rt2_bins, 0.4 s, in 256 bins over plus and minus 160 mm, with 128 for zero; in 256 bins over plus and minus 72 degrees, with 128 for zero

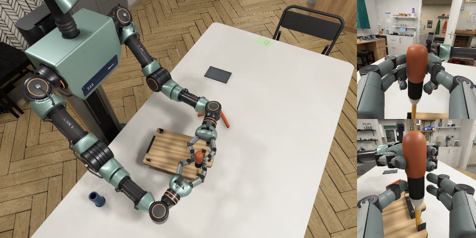R 668 -108 209, 13 99 -3, 99 -13 1, 33, tips 0 -25 145, 12 25 147, -12 25 147. L 668 -98 249, 21 -98 4, -98 -21 1, 27, tips 0 22 145, 12 -22 145, -12 -22 146. Base. Camera 831 -444 1088, -32 46 -83, 86 51 -5

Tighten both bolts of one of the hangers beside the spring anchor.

0 128 128 130 128 128 128 166 128 127 129 128 128 128 128 128 128 128 128 130 128 128 128 231 128 128 128 128 128 128 128 128 128 128 128 128
